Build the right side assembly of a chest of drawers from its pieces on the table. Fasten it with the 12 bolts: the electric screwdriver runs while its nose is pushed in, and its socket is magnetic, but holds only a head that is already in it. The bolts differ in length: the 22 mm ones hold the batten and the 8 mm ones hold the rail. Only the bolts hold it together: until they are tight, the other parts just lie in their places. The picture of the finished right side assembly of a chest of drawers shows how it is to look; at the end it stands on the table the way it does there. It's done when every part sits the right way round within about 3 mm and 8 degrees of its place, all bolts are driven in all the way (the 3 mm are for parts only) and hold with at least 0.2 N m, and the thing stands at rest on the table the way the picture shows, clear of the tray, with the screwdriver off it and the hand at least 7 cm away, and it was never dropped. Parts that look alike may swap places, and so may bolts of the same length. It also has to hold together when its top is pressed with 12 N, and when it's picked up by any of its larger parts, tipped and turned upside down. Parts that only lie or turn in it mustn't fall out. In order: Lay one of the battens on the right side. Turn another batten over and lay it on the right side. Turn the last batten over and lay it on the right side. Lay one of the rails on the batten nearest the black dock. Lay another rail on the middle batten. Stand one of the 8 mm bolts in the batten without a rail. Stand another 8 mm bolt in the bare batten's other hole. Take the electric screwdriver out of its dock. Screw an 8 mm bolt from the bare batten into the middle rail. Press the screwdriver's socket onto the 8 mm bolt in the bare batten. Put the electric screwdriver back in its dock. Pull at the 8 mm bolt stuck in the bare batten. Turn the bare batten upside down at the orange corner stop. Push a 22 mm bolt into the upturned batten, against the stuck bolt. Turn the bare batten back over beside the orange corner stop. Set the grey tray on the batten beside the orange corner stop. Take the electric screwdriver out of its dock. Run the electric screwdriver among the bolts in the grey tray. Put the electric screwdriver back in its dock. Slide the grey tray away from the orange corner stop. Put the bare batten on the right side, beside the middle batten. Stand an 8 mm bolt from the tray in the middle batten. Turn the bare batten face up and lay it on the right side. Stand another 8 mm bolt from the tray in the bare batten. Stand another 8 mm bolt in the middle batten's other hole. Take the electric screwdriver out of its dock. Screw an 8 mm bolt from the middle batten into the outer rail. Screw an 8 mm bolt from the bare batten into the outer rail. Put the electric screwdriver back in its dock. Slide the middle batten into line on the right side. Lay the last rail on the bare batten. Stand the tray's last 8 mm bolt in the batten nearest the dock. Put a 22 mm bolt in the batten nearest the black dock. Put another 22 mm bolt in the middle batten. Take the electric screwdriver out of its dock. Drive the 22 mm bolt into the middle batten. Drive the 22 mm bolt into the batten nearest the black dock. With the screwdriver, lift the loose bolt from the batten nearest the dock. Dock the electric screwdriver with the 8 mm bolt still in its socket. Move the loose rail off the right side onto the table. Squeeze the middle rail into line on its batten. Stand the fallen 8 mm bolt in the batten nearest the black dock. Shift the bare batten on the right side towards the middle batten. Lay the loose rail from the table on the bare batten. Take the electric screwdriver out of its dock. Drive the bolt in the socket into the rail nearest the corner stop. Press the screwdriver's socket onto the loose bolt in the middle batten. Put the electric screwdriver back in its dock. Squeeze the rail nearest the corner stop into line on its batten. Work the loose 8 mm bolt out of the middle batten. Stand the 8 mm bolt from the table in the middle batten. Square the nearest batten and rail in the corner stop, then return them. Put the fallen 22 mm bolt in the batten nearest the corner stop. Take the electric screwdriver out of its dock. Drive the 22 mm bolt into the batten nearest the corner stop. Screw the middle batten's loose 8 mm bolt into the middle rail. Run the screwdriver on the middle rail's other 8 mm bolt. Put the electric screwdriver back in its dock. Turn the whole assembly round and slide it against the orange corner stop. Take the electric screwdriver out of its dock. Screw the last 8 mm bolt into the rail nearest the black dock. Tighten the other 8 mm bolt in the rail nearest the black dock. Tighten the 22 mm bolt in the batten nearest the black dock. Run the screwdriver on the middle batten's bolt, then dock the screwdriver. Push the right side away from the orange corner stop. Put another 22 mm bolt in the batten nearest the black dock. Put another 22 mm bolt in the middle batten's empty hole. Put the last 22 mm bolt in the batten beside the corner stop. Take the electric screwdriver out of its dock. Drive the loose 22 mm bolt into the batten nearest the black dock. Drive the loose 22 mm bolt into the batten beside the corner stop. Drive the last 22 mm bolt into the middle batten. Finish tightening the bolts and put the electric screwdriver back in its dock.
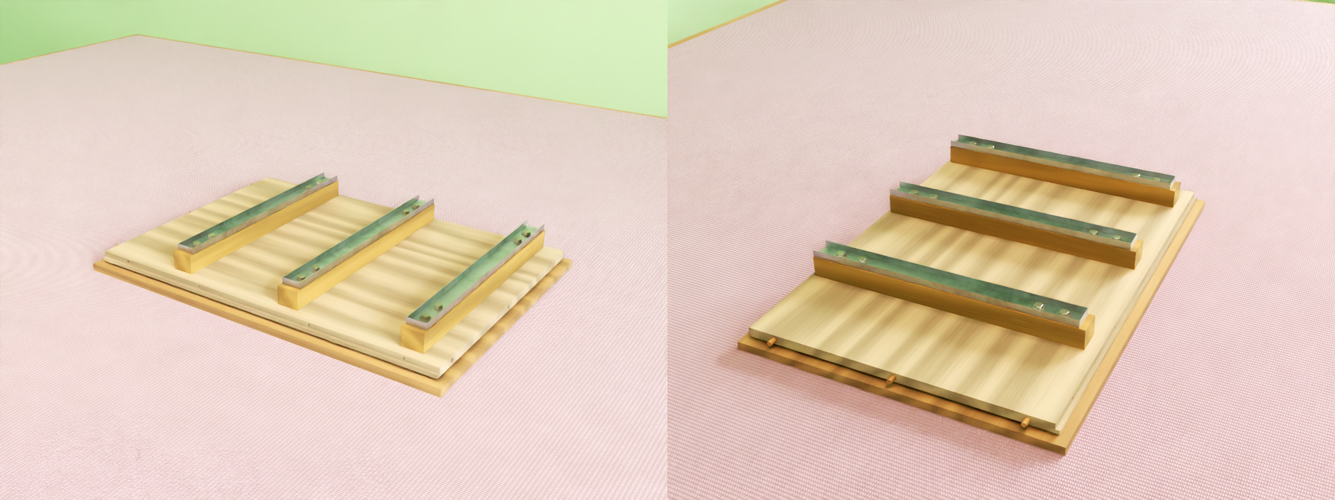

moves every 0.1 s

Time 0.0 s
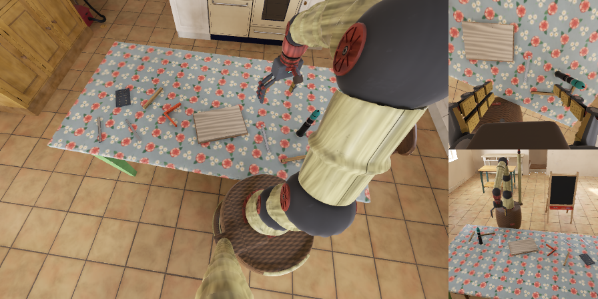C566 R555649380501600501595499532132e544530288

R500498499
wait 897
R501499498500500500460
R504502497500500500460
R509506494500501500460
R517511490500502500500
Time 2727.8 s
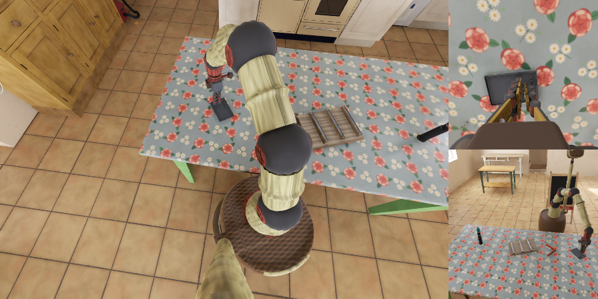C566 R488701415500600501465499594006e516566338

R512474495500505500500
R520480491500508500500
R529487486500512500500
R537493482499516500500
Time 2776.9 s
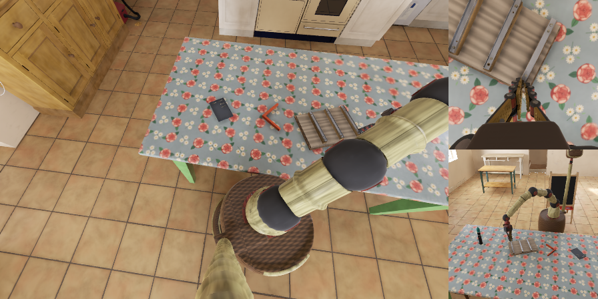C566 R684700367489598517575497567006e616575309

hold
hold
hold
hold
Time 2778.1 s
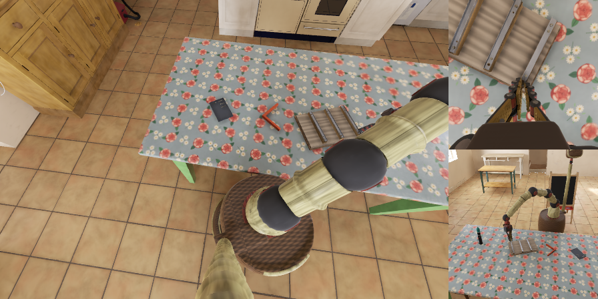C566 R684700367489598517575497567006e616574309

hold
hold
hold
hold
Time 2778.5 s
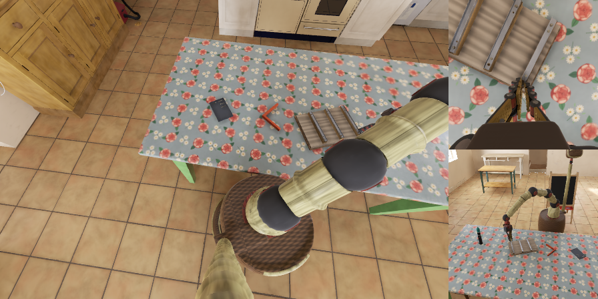C566 R684700367489598517575497567006e616574309

hold
hold
hold
hold
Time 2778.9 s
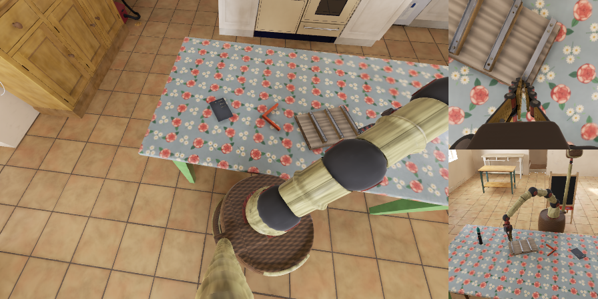C566 R684700367489598517575497567006e616574309

hold
hold
hold
hold
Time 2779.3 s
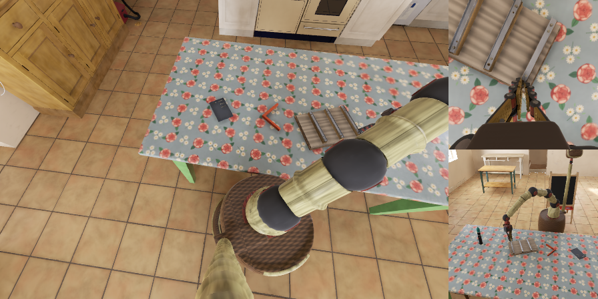C566 R684700367489598517575497567006e616574309

hold
hold
hold
R500498499
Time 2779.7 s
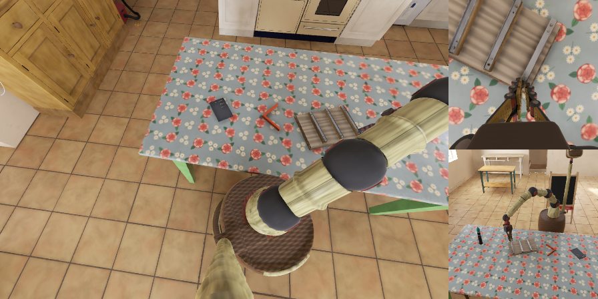C566 R684700367489598517575497567006e616574309

R500499499
hold
R499501498
R499502498
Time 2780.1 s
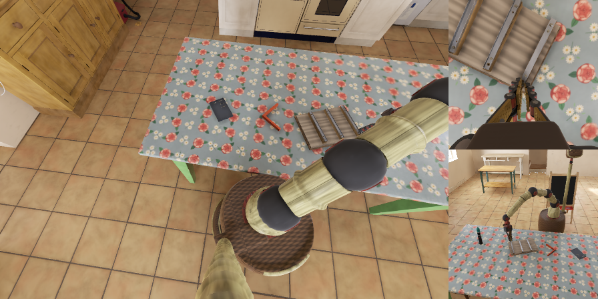C566 R684700367489598517574497567006e616575309

R499498499
hold
hold
hold
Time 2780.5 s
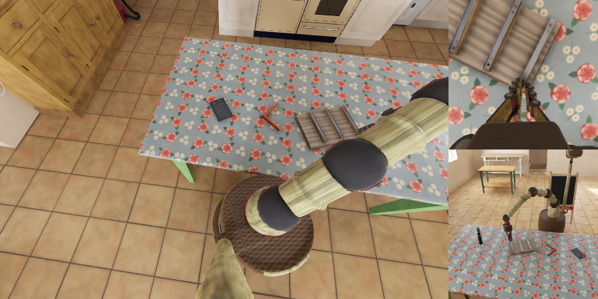C566 R684700367489598516575497567006e616575309

hold
hold
hold
hold
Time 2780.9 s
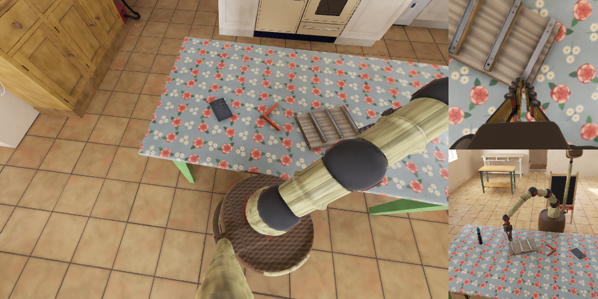C566 R684700367489598517575497567006e616575309

hold
hold
hold
hold
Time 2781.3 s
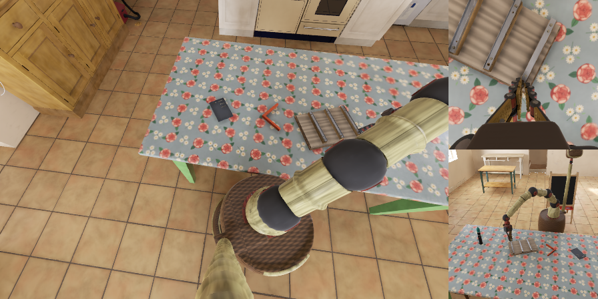C566 R684700367489598517575497567006e616575309

hold
hold
hold
hold
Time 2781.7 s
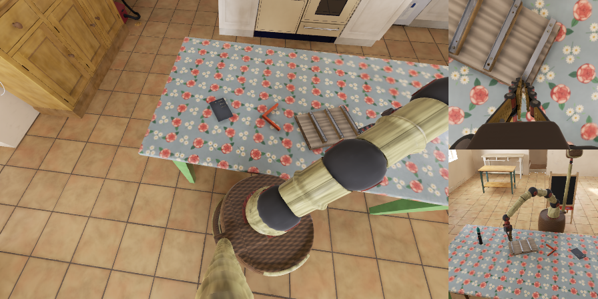C566 R684700367489598517575497567006e616575309

hold
hold
hold
hold
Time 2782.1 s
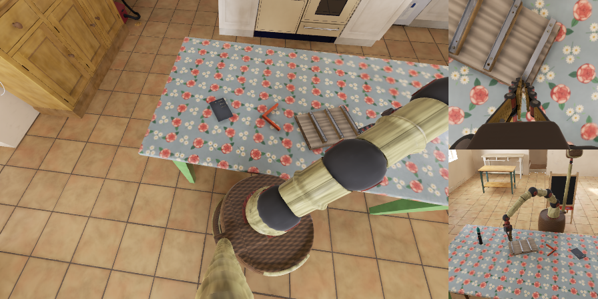C566 R684700367489598517575497567006e616575309

hold
hold
hold
hold
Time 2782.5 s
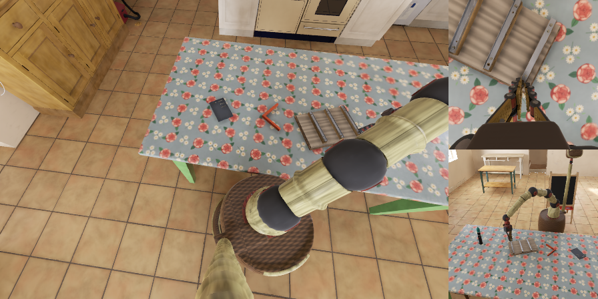C566 R684700367489598517575497567006e616575309

hold
hold
R499498498
hold
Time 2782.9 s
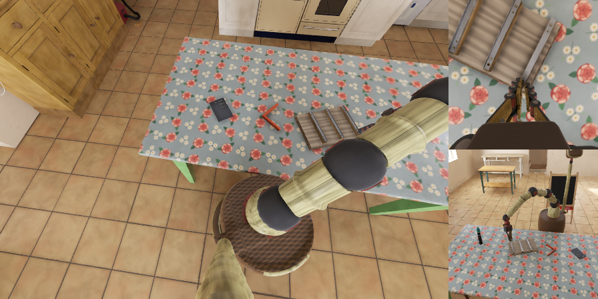C566 R684700367489598517574497567006e616575309

R500497498
R500495499
R499495499
R498495499
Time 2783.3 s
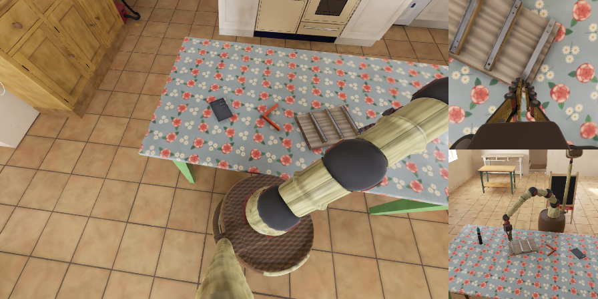C566 R684699367489598517575497567006e616574309

R499495499
hold
hold
hold
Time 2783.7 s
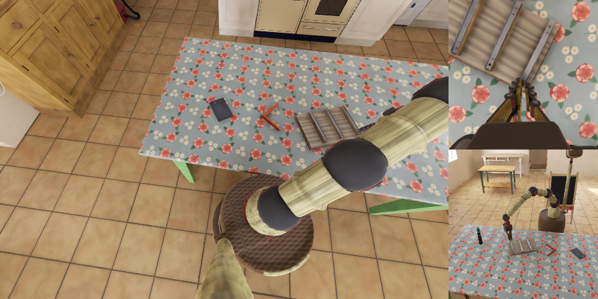C566 R684698367489598517575497567006e616574309

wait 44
R499500499
R499501499
R499502500
R500501500
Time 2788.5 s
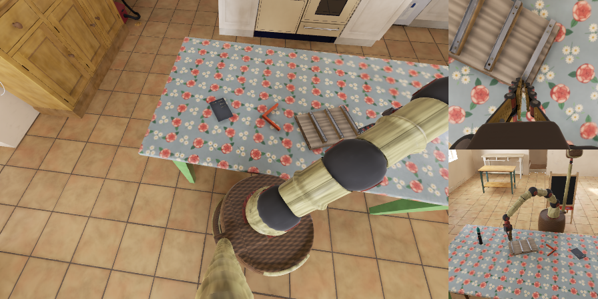C566 R684699367489598517575497567006e616574309

R500501499
R499500499
R499500499
R499501499
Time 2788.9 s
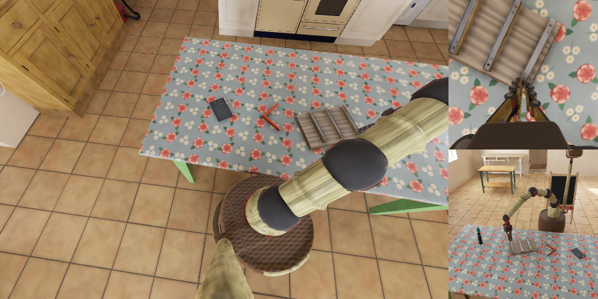C566 R684700367489598517575497567006e616575310

R499498499
hold
hold
hold
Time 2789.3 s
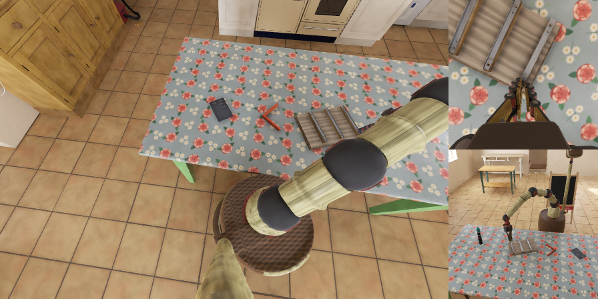C566 R684700367489598517575497567006e616575310

hold
hold
hold
hold
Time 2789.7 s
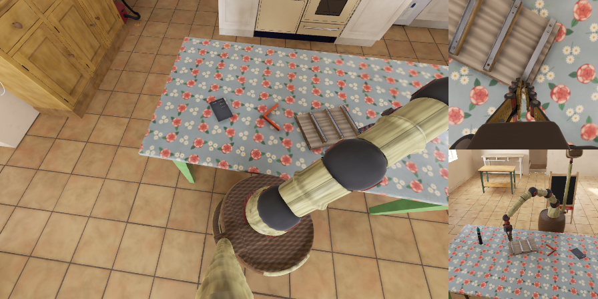C566 R684700367489598517575497567006e616575309

hold
hold
hold
hold
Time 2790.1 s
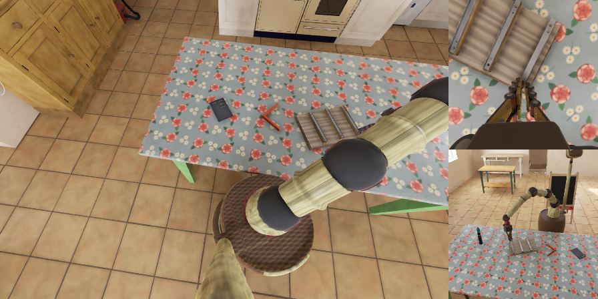C566 R684700367489598517575497567006e616575309

hold
hold
hold
hold
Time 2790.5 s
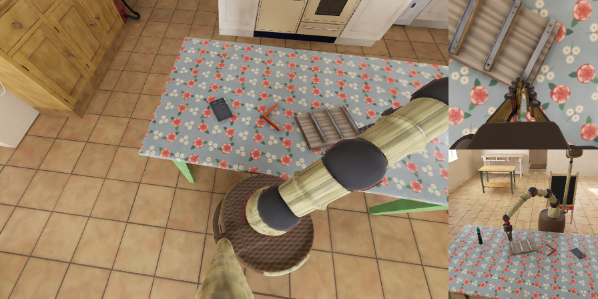C566 R684700367489598517575497567006e616575309

hold
hold
hold
hold
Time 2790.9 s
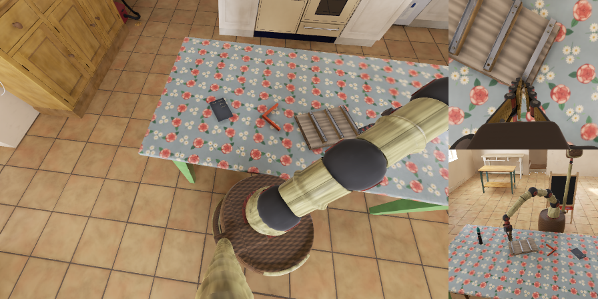C566 R684700367489598517575497567006e616575309

hold
hold
hold
hold
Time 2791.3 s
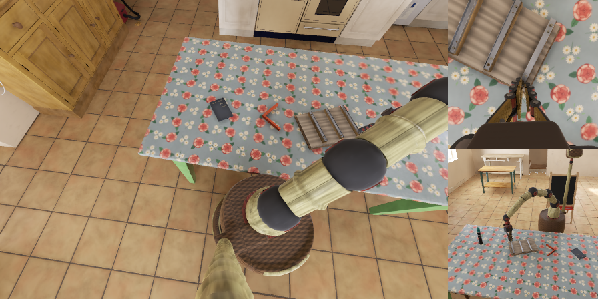C566 R684700367489598517575497567006e616575309

hold
hold
hold
hold
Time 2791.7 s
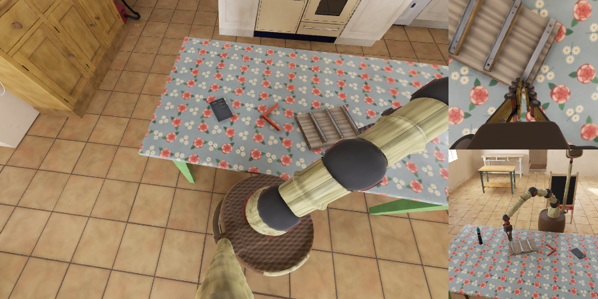C566 R684700367489598517575497567006e616575309

hold
R499499498
hold
R499500498
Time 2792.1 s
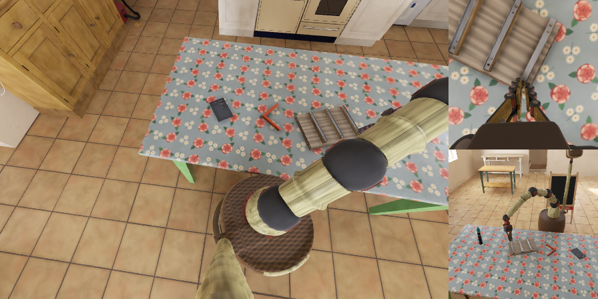C566 R684700367489598517575497567006e616575309

R499501499
R499498499
hold
hold
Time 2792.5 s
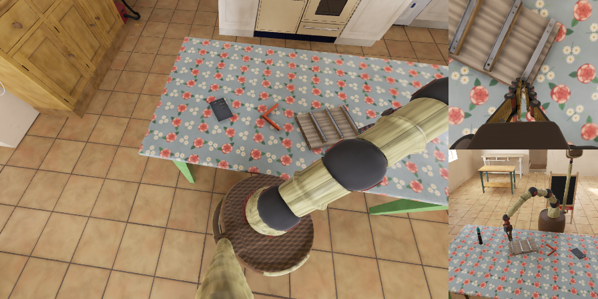C566 R684700367489598517575497567006e616575309

hold
hold
hold
hold
